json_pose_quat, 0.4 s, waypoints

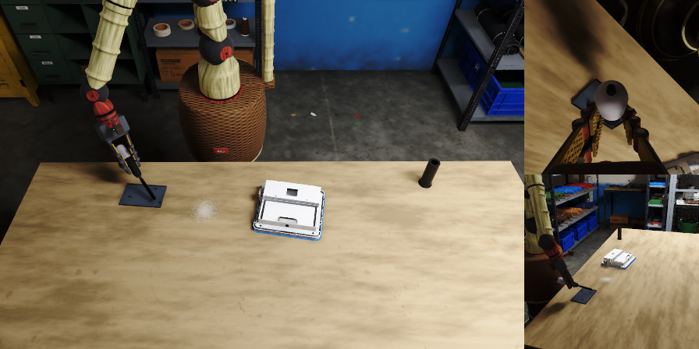R 410 -287 855, 24 24 -94, -68 73 1, 29. Base. Camera 1373 171 1893, -66 0 -75, 0 100 0
{"arm": {"position": [0.410, -0.287, 0.855], "rotation": [0.160, -0.360, 0.917, 0.067], "gripper": 0.029}, "base": [0.000, 0.000, 0.000]}

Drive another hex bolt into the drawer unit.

{"arm": {"position": [0.425, -0.297, 0.904], "rotation": [-0.033, -0.278, 0.958, 0.061], "gripper": 0.000}}
